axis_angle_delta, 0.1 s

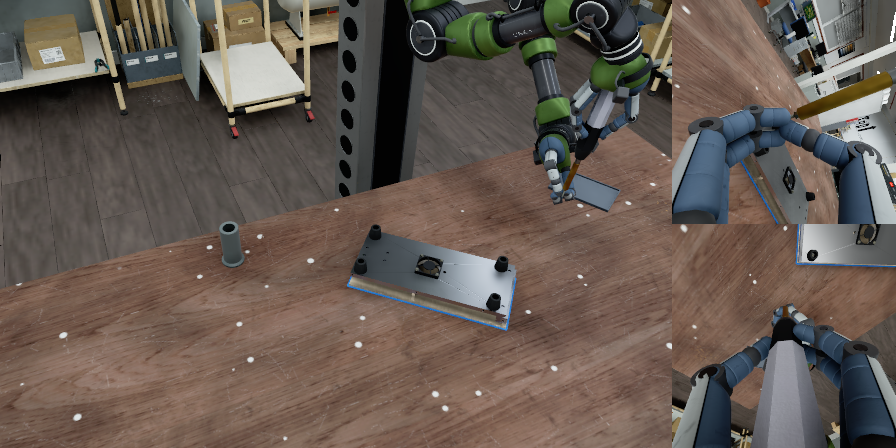R 619 -137 1092, -6 -2 -100, -75 -66 6, 19, tips 0 -17 145, 12 17 145, -12 19 145. L 606 -148 932, 72 -66 -21, -23 -52 83, 0, tips 0 4 129, 12 -4 130, -12 -5 131. Base. Camera 1071 -1044 1683, -59 44 -68, 59 81 2

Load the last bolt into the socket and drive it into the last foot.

right position: 0.1 0.0 0.2; gripper: 0.4; thumb: 0.0 2.8 -1.5; index: 0.0 -2.3 -1.1; middle: 0.0 -2.3 -1.0
left position: 0.0 0.0 0.0; thumb: 0.0 -0.1 0.0; index: 0.0 0.0 0.0; middle: 0.0 0.1 -0.1
base: 0.0 0.0 0.0
